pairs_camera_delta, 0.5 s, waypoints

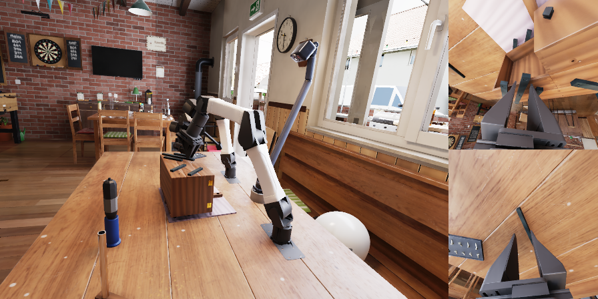R -228 51 1492, -12 94 32, -31 28 -91, 28. L -150 29 1036, -50 78 37, -38 18 -90, 27. Camera 483, 7 -97 -24

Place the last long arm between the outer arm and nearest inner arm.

R: position x=+10 y=+14 z=+1 rotation rx=-4.1 ry=-9.4 rz=-5.5 | L: position x=+0 y=+0 z=+0 grip=-1
